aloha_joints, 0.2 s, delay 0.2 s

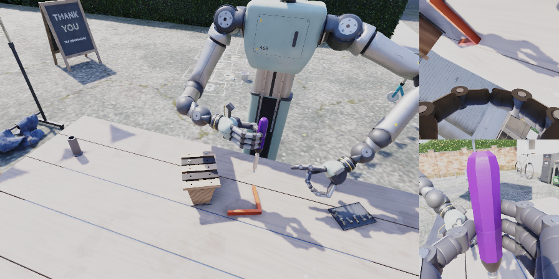R joints 15 22 -14 101 -61 12 119, 523 20 307, 21 98 -1, 98 -20 1, 21, tips 0 -21 144, 23 18 146, 0 18 146, -23 18 146. L joints 39 73 -84 106 1 7 -2, 509 236 110, 55 -65 -53, 46 76 -46, 0, tips 0 10 127, 23 -97 134, 0 -6 128, -23 -97 133. Torso joints 807. Base. Camera 1213 66 807, -75 -24 -61, -33 94 3
[0.673, 1.266, -1.474, 1.850, 0.009, 0.122, -0.032, 0.00, 0.000, 0.010, 0.127, 0.023, -0.097, 0.134, 0.000, -0.006, 0.128, -0.023, -0.097, 0.133, 0.267, 0.376, -0.252, 1.767, -1.066, 0.217, 2.078, 0.17, 0.000, -0.021, 0.144, 0.023, 0.018, 0.146, 0.000, 0.018, 0.146, -0.023, 0.018, 0.146, 0.807, 0.000, 0.000, 0.000]

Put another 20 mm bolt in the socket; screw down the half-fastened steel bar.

[0.850, 1.241, -1.422, 1.796, -0.549, -0.059, 0.533, 0.03, 0.000, 0.012, 0.129, 0.023, -0.103, 0.129, 0.000, -0.010, 0.130, -0.023, -0.102, 0.129, 0.126, 0.535, -0.059, 1.846, -1.091, 0.365, 2.111, 0.05, 0.000, 0.010, 0.129, 0.023, 0.000, 0.139, 0.000, 0.000, 0.140, -0.023, 0.000, 0.139, 0.806, 0.000, 0.000, 0.000]
